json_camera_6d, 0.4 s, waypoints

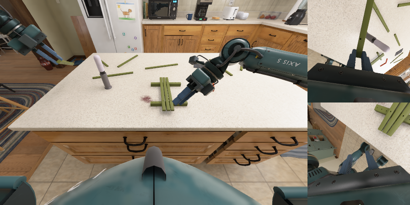R 93 -4 377, -63 65 42, 56 1 83, 40. L -444 -196 471, 40 48 78, 66 -74 11, 17. Base. Head 0 45. Camera 429, 0 -71 -71
{"right": {"position": [0.093, -0.004, 0.377], "rotation": [-0.541, -0.756, 0.369, 0.556, 0.008, 0.831], "gripper": 0.040}, "left": {"position": [-0.444, -0.196, 0.471], "rotation": [-0.636, -0.472, 0.610, 0.660, -0.742, 0.114], "gripper": 0.017}, "base": [0.000, 0.000, 0.000], "head": [0.001, 0.784]}

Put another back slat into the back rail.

{"right": {"position": [0.055, -0.006, 0.386], "rotation": [-0.597, -0.769, 0.230, 0.356, 0.003, 0.934], "gripper": 0.040}, "left": {"position": [-0.383, -0.240, 0.426], "rotation": [-0.669, -0.017, 0.743, 0.320, -0.909, 0.268], "gripper": 0.000}, "base": [0.000, 0.000, 0.000], "head": [-0.001, 0.784]}
